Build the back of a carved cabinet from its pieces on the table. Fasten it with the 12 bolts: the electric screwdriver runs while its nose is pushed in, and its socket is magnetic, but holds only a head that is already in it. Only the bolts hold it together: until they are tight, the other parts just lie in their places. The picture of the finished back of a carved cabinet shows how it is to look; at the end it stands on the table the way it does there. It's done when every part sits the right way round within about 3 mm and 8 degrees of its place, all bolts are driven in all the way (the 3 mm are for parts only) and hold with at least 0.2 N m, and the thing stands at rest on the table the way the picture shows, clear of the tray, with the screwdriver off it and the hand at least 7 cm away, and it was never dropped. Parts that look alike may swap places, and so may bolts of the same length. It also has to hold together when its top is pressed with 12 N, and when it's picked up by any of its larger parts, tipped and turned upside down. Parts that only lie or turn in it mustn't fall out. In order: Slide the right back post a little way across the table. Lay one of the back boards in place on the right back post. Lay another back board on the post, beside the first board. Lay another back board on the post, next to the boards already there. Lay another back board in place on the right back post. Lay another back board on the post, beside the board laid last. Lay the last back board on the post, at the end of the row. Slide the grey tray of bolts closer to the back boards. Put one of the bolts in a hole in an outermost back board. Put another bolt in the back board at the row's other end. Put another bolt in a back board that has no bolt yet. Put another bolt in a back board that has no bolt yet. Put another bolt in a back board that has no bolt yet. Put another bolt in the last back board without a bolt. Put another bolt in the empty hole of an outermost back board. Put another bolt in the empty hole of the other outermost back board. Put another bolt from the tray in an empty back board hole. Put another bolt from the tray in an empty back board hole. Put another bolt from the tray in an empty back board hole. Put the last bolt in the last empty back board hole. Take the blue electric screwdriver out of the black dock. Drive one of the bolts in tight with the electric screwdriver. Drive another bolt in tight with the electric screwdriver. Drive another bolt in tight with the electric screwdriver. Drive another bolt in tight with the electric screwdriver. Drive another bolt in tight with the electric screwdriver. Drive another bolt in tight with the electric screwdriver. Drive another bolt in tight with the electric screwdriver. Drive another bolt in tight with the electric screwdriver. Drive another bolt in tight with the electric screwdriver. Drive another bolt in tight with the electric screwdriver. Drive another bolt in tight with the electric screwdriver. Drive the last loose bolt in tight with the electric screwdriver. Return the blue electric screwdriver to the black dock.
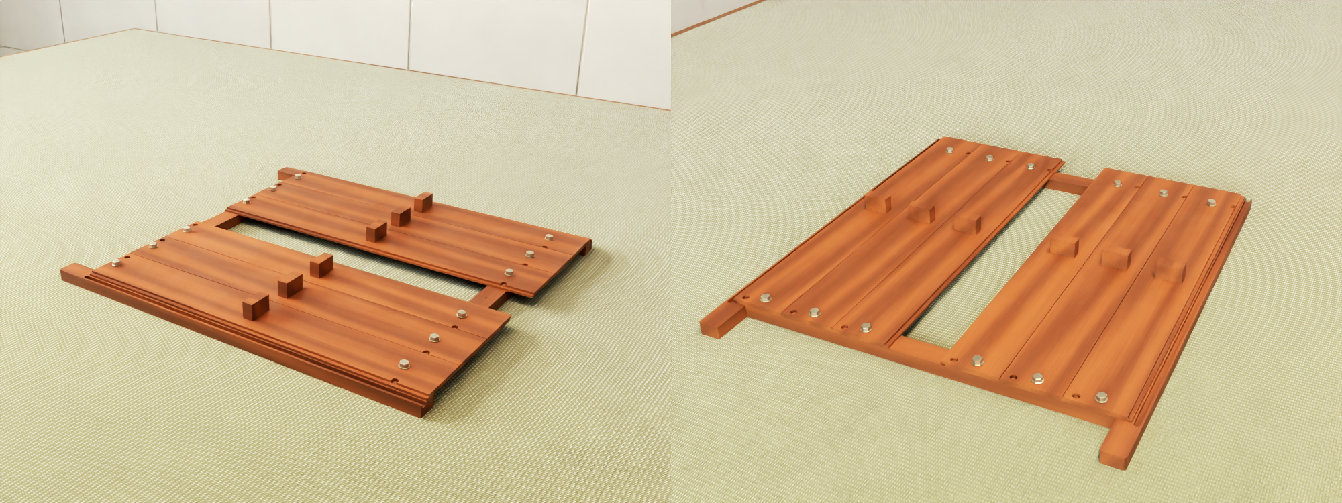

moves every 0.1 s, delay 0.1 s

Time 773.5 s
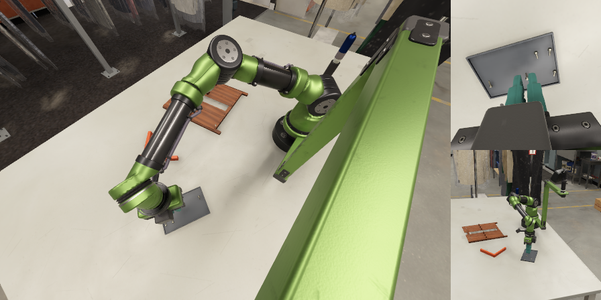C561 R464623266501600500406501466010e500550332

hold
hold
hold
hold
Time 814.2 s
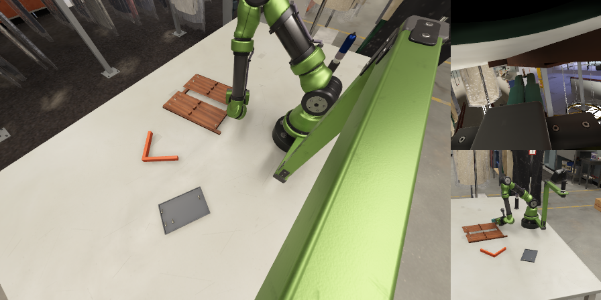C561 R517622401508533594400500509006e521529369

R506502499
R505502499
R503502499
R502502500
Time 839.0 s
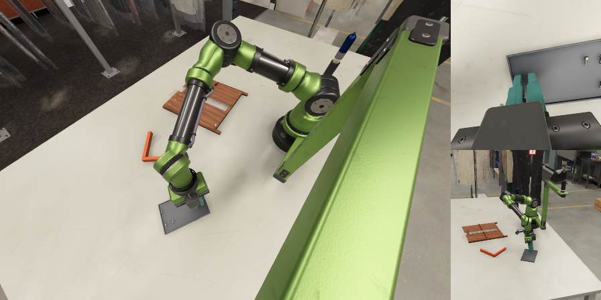C561 R480628270509598483410501457009e501551350

R500487501508500504500
R500490501508500504500
R500494501506500503500
R500497501504500501500
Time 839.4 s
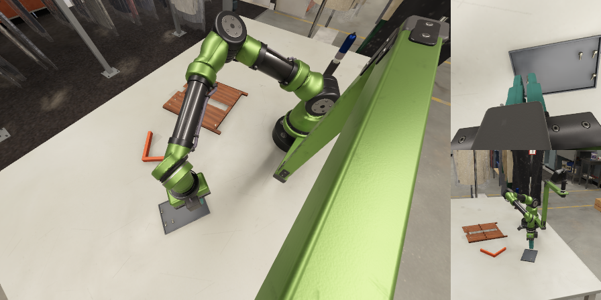C561 R481624271504600494410501457009e503545345

hold
R500500500500500500500
hold
hold
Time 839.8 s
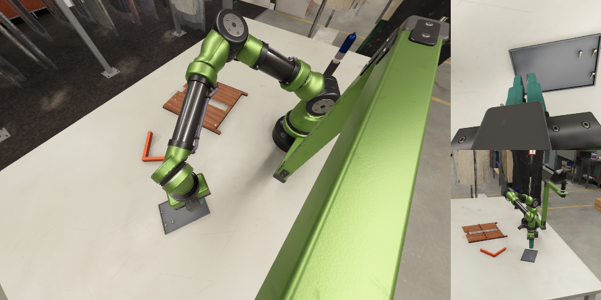C561 R481623271503600496410501457009e503544344

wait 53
R499502501
R498504504
R496508508500501500500
R494513513500502500500
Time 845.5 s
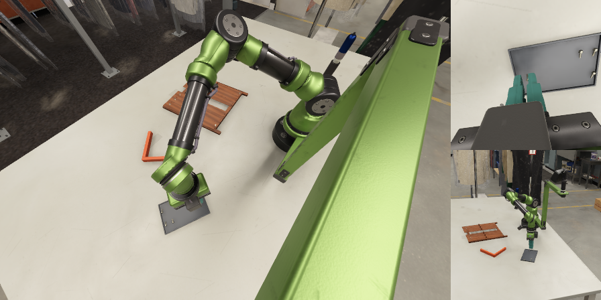C561 R480624272503600496410501457009e503544344

R494516513
R495514509500501500500
R498511504
R499507502
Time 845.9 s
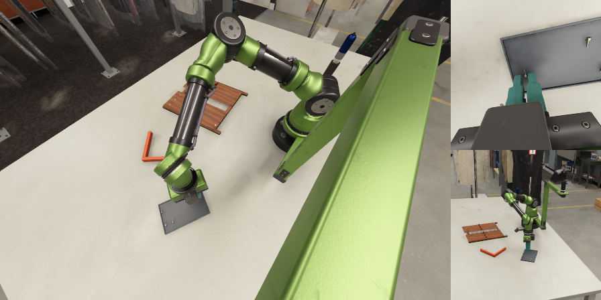C561 R478630276503600496409501459009e502547347

hold
R500501500
R500500500500500500491
hold
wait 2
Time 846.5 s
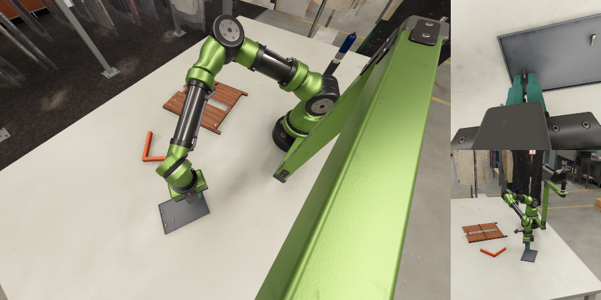C561 R478632277503600496409501459009e502547347

hold
hold
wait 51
R500498500
R500495500
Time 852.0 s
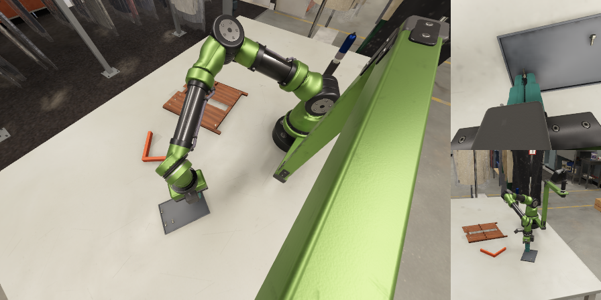C561 R478632277503600496409501459006e502547347

R500491504502502501500
R500487510504503502500e505490503
R501486518507505503500
R502487526510508503500
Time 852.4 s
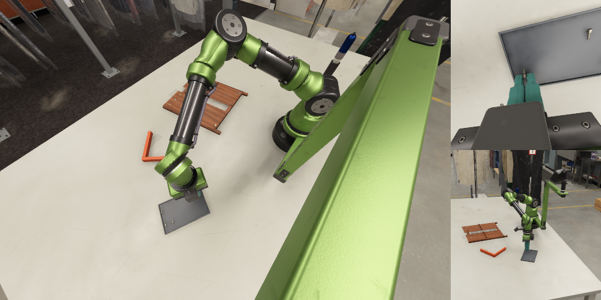C561 R478628279502600498408501461006e503545348

R502489532512510504500
R503490535514511504500
R504491536515511504500
R504491536515511503500e510485497
